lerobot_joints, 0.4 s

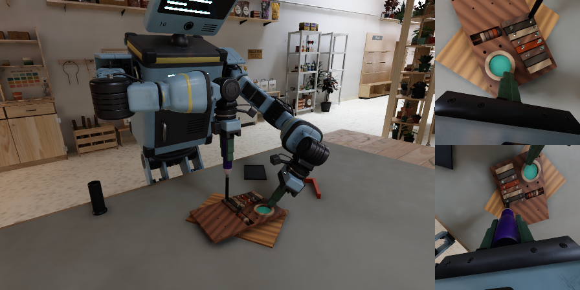R joints 105 18 -89 105 -96 90 8, 418 -20 194, 1 0 -100, 98 -19 1, 34. L joints 79 13 -62 50 86 -89 -100, 533 72 44, -34 -41 -84, -76 64 -1, 0. Torso joints 455. Base. Camera 1022 -445 472, -80 51 -31, 55 83 -3
{"right_j1.pos": 105.3, "right_j2.pos": 17.8, "right_j3.pos": -89.5, "right_j4.pos": 105.2, "right_j5.pos": -95.9, "right_j6.pos": 90.0, "right_j7.pos": 8.3, "right_grip.pos": 31, "left_j1.pos": 78.6, "left_j2.pos": 12.6, "left_j3.pos": -62.4, "left_j4.pos": 50.3, "left_j5.pos": 86.3, "left_j6.pos": -88.7, "left_j7.pos": -100.4, "left_grip.pos": 0, "t1.pos": 455.2, "forward.pos": 0.0, "left.pos": 0.0, "turn_left.pos": 0.0}

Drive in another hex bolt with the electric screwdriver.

{"right_j1.pos": 105.6, "right_j2.pos": 17.8, "right_j3.pos": -89.2, "right_j4.pos": 105.0, "right_j5.pos": -95.5, "right_j6.pos": 90.3, "right_j7.pos": 8.2, "right_grip.pos": 18, "left_j1.pos": 78.3, "left_j2.pos": 12.3, "left_j3.pos": -62.9, "left_j4.pos": 49.5, "left_j5.pos": 85.7, "left_j6.pos": -88.4, "left_j7.pos": -100.6, "left_grip.pos": 0, "t1.pos": 454.7, "forward.pos": -0.1, "left.pos": -0.1, "turn_left.pos": 0.0}
